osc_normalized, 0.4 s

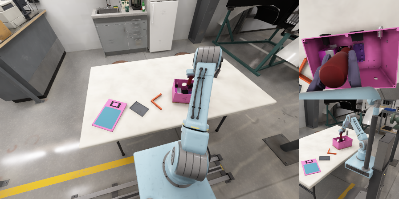R 639 -377 960, 39 -11 -92, -28 -96 0, 34. Base. Camera 14 165 1568, 61 -16 -78, -25 -97 0

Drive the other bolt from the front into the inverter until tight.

[-0.024, 0.034, -0.001, 0.000, 0.000, 0.000, 1.00, 0.000, 0.000, 0.000]
